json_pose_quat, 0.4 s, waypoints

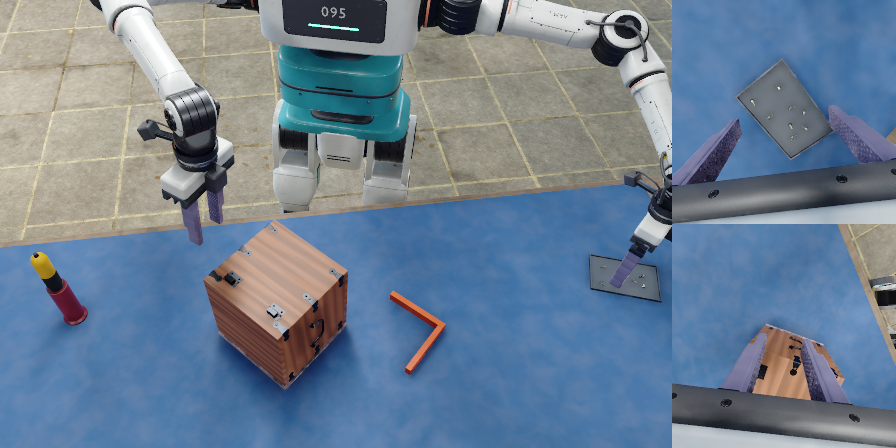R 554 -159 267, 4 -7 -100, -94 33 -6, 48. L 333 682 59, 0 -1 -100, -85 53 0, 120. Base. Camera 1166 181 1091, -62 -11 -78, -17 98 1
{"right": {"position": [0.554, -0.159, 0.267], "rotation": [0.005, 0.577, -0.816, 0.041], "gripper": 0.048}, "left": {"position": [0.333, 0.682, 0.059], "rotation": [0.002, 0.482, -0.876, 0.003], "gripper": 0.120}, "base": [0.000, 0.000, 0.000]}

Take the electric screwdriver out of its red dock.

{"right": {"position": [0.581, -0.289, 0.290], "rotation": [0.047, 0.729, -0.670, 0.135], "gripper": 0.100}}
